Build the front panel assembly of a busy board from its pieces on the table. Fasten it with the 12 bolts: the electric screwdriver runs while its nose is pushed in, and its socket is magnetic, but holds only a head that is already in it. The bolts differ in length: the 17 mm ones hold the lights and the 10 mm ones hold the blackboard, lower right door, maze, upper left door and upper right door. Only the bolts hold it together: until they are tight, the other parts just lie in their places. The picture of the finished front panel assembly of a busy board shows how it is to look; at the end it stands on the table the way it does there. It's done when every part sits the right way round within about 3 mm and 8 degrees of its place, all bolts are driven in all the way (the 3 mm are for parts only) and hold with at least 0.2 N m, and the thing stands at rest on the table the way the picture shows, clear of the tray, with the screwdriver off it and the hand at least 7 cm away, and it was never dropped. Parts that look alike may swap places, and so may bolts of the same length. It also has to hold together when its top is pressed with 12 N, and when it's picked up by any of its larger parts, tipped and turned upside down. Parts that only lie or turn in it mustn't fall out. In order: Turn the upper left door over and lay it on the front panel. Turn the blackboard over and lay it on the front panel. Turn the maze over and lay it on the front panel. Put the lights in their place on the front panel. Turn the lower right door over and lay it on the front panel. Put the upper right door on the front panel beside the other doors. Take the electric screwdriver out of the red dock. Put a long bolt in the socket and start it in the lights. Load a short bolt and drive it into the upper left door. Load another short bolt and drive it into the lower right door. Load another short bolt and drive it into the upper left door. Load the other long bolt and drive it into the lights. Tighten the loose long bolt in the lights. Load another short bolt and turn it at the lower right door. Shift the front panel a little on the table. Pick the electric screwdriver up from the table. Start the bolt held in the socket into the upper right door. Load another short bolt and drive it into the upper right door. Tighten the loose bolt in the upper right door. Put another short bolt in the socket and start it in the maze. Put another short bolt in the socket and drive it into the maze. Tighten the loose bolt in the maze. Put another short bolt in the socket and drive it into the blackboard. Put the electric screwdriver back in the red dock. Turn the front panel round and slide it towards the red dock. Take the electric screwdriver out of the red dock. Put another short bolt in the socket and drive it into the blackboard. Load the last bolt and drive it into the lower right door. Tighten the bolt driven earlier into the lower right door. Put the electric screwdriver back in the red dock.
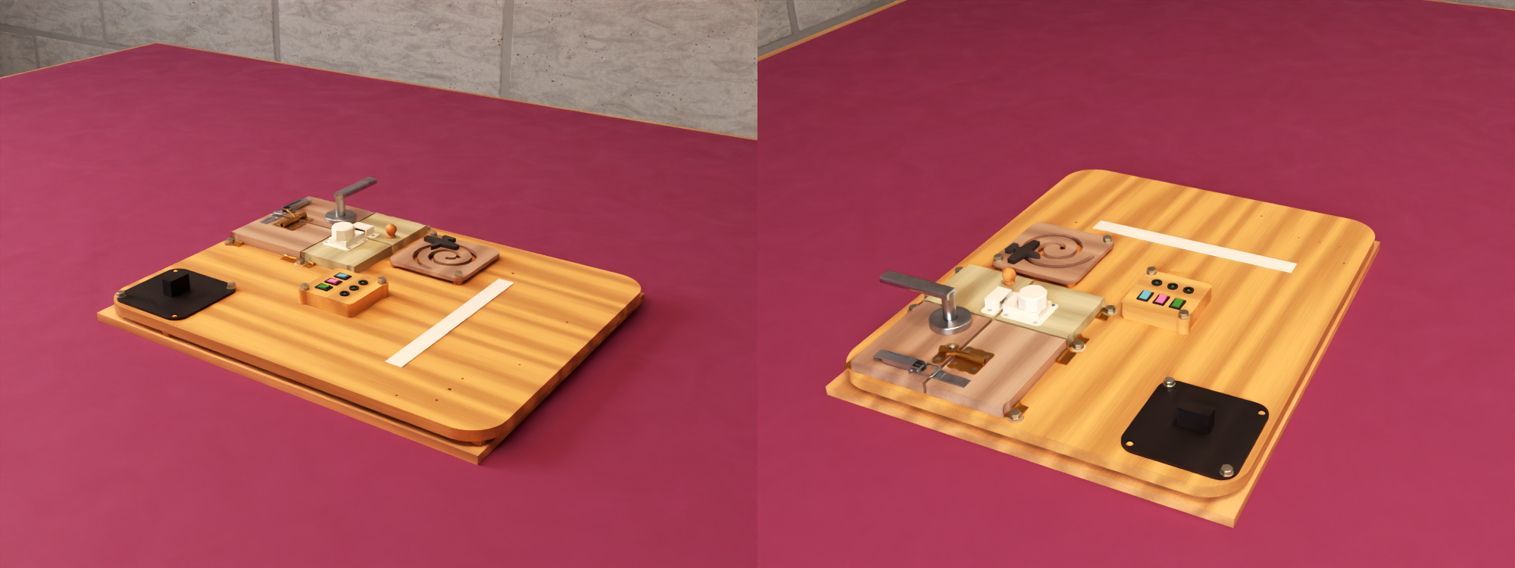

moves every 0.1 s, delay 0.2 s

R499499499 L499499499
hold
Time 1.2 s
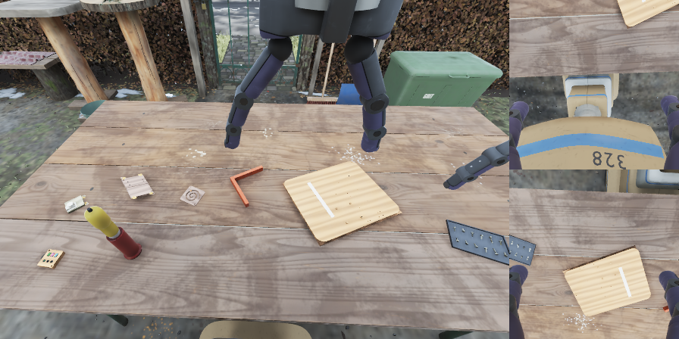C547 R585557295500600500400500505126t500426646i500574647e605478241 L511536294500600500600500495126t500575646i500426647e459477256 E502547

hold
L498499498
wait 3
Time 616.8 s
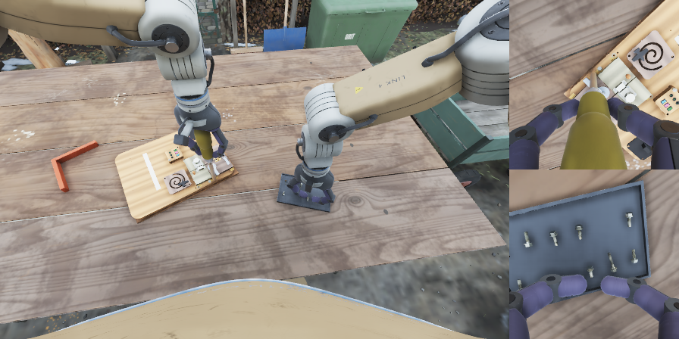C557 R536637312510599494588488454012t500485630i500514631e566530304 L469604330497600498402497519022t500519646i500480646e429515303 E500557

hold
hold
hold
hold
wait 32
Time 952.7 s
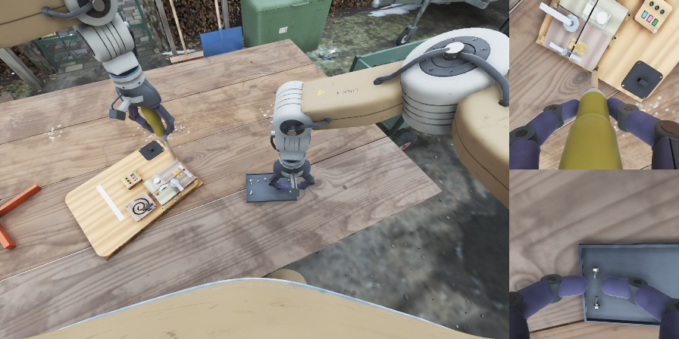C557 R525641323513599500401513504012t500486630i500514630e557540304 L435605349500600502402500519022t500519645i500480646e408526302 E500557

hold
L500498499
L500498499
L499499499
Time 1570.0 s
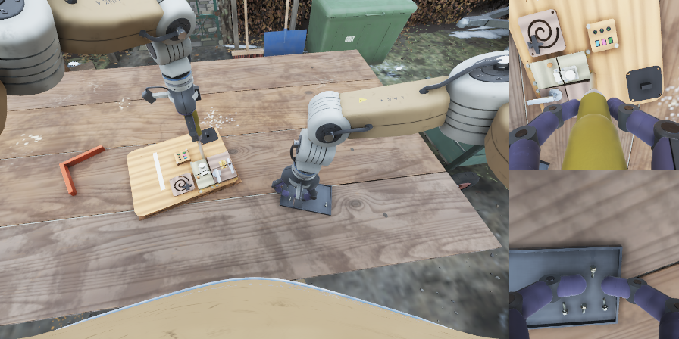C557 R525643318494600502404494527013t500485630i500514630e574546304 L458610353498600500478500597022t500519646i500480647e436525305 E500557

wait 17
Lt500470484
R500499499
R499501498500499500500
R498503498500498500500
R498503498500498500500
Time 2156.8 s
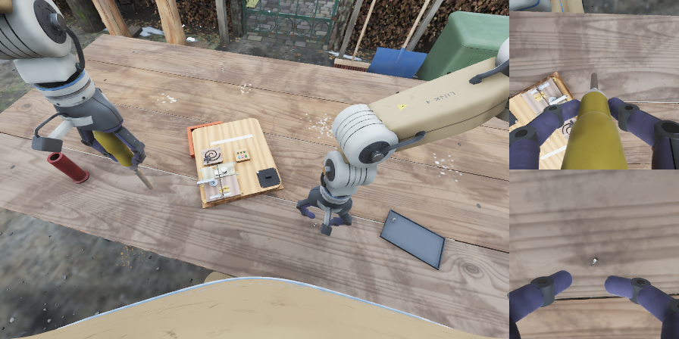C557 R541638299501600498410502543030t500471635i500518631e584537303 L434586312498600498402499520022t500520646i500481646e393498285 E500557

R500513500503510502500t500506500
R500509500501504501500t500507500
R500505499t500507500
Rt500506500
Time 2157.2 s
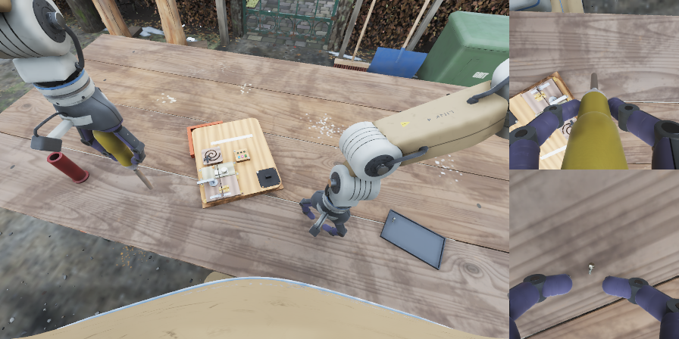C557 R541644299497600504426495567025t500474630i500515631e587543302 L434585312498600498402499520022t500520646i500481646e393498285 E500557

Rt500505500
Rt500504500
Rt500500499i500498499
Rt500503498i500493497
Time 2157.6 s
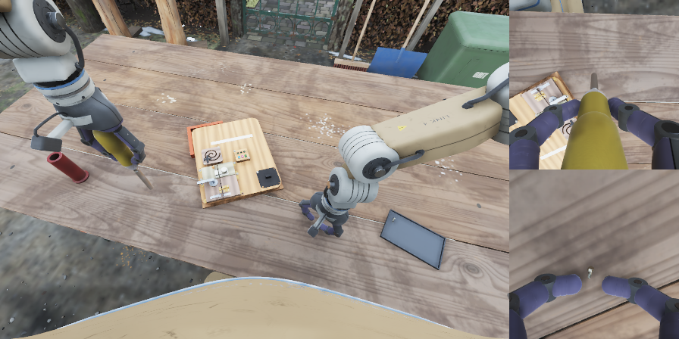C557 R541646299496600504427494568016t500482630i500514631e587544302 L434585312498600498402499520022t500520646i500481646e393498285 E500557

Rt500506496i500488494
Rt500502501i500502501
Rt500500502
hold
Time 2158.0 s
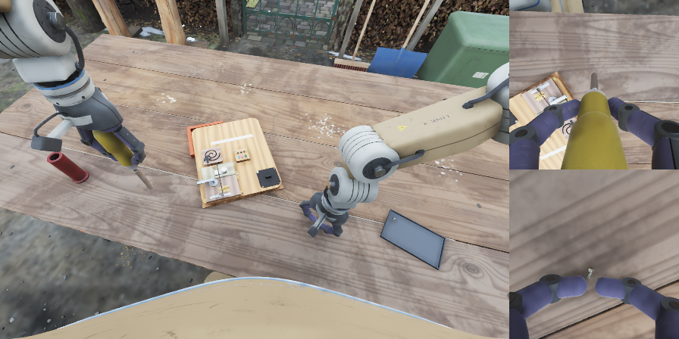C557 R541646299496600504427494568003t500487628i500507627e587544302 L434585312498600498402499520022t500520646i500481646e393498285 E500557

hold
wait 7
R501500499
R501502499501502500500
R501504499501503500500
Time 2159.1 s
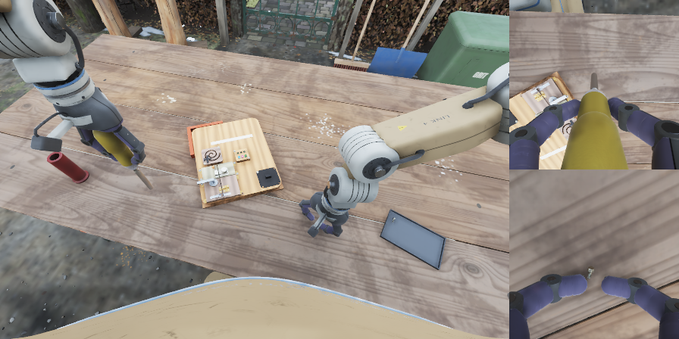C557 R541646299496600504427494568012t500486630i500514631e587544302 L434585312498600498402499520022t500520646i500481646e393498285 E500557

R501504499500504500500
R501504499500503500500
R501503499500502500500
R500502499
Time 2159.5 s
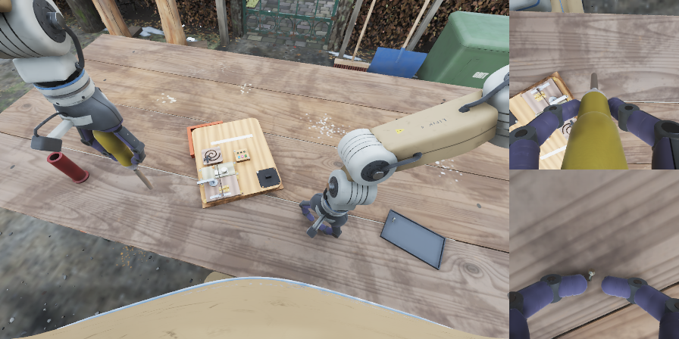C557 R541648299496600505430494571012t500486630i500514631e587546302 L434585312498600498402499520022t500520646i500481646e393498285 E500557

R500501498
R501501498
R501502499
R500499499
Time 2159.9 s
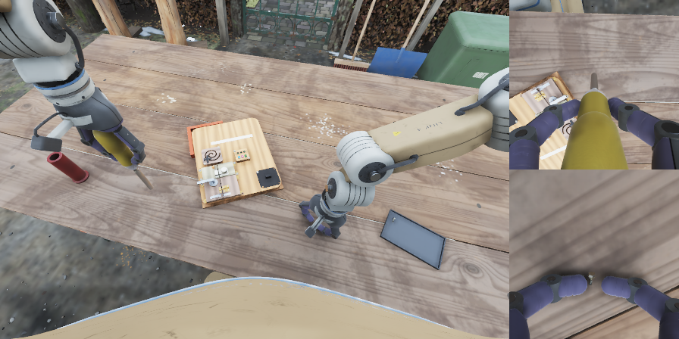C557 R541649299496600505431494572012t500486630i500514631e587547302 L434585312498600498402499520022t500520646i500481646e393498285 E500557

hold
hold
R501499499
hold
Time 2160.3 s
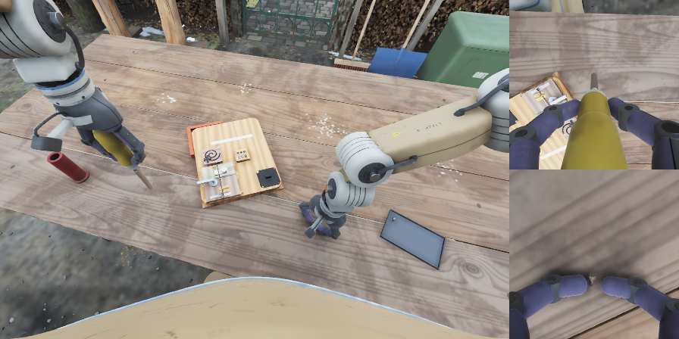C557 R541649299496600505431494572012t500486630i500514631e587547302 L434585313498600498402499520022t500520646i500481646e393498285 E500557

hold
Rt500499500
hold
Rt500502500i500498499
R500501499t500504499i500495498
R500502499
Ri500496498
R500501500t500502500i500497499
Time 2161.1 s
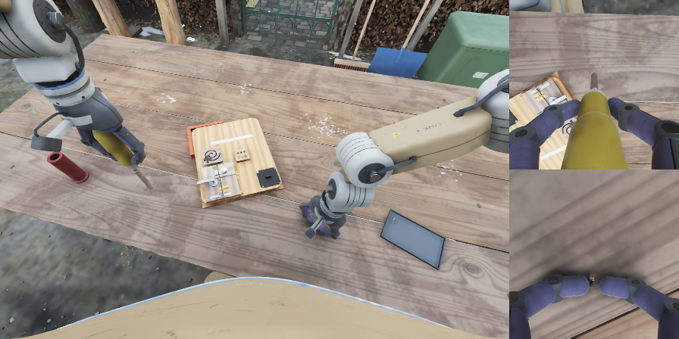C557 R541650299496600505431494572007t500488629i500512630e587548302 L434585313498600498402499520022t500520646i500481646e393498285 E500557

Rt500501501i500499500
Rt500501501i500499500
R500500499t500501501i500498500
hold
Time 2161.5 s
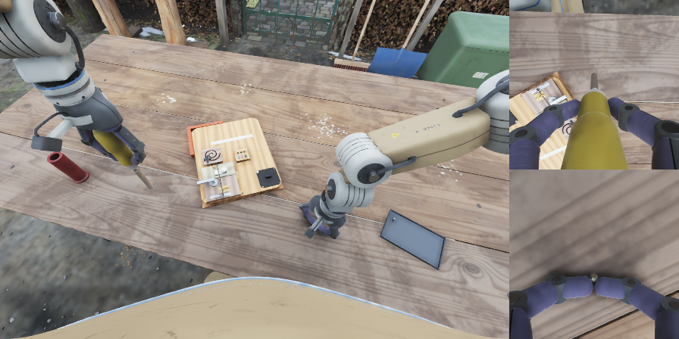C557 R541650299497600505431494572002t500491628i500509629e587548302 L434585313498600498402499520022t500520646i500481646e393498285 E500557

Rt500501501
Rt500501501i500498500
Rt500501501
Rt500501501
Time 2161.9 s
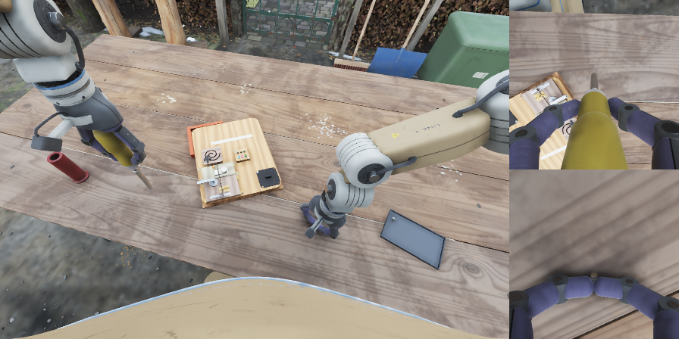C557 R541650299496600505431494572000t500492627i500507629e587548302 L434585313498600498402499520022t500520646i500481646e393498285 E500557

Ri500498499
Rt500502500
hold
R500499499t500503499i500495497
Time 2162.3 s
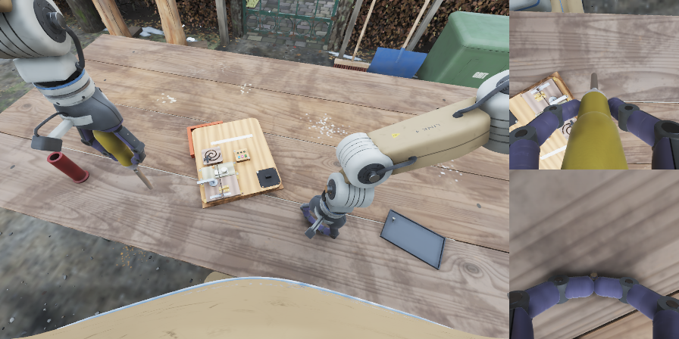C557 R541650299496600505431494572000t500492628i500507629e587548302 L434585313498600498402499520022t500520646i500481646e393498285 E500557

R500496499
R500493499t500504499
R500490499i500495497
R500487499i500494497
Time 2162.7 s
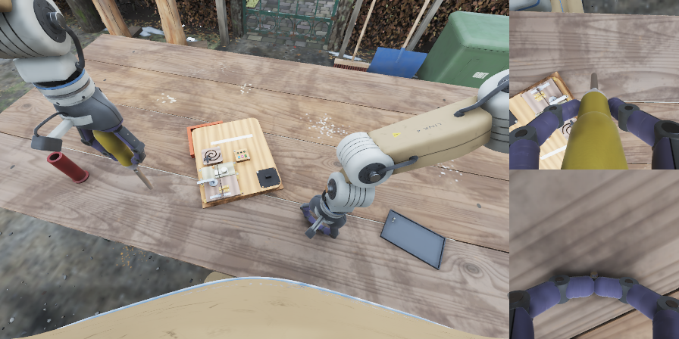C557 R541649299496600505431494572000t500493628i500507629e587548301 L434585313498600498402499520022t500520646i500481646e393498285 E500557

R500486499
R501490499
hold
hold
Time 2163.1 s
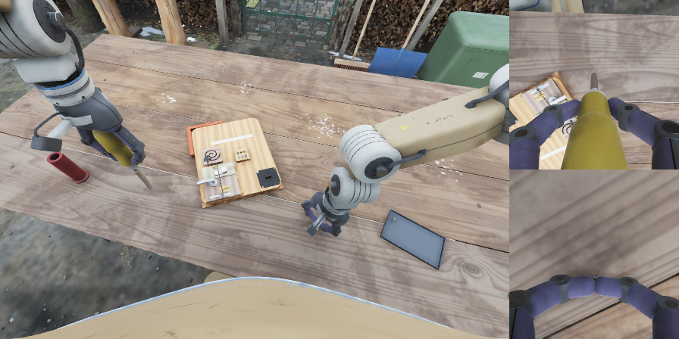C557 R541644299496600505431494572000t500493629i500507629e588544302 L434585312498600498402499520022t500520646i500481646e393498285 E500557

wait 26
R500497500
R500492500 L501498498
R499485502500503500500 L502498498
R496479508498509501500 L504497498
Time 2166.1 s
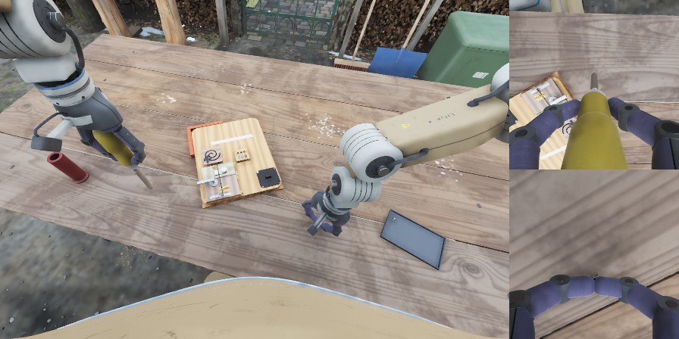C557 R541644299496600505431494572000t500493629i500507629e588544302 L434585312498600498402499520022t500520646i500481646e393498285 E500557

R493475515496516502500 L505497497
R489477523494523503500 L505497497
R484482526493527504500e496491501 L505497497
R480487522494525506500 L505497497
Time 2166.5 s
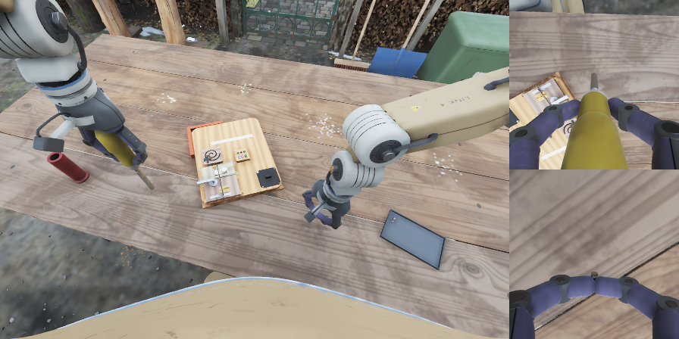C557 R540637302496600503438495578000t500493629i500507629e588538302 L435585312498600498402498520022t500520646i500481646e393497285 E500557

R478491514495520508500 L505497497
R478495504496513510500 L506497497
R478496498498509511500 L506497497
R478497496499507511500 L506497497
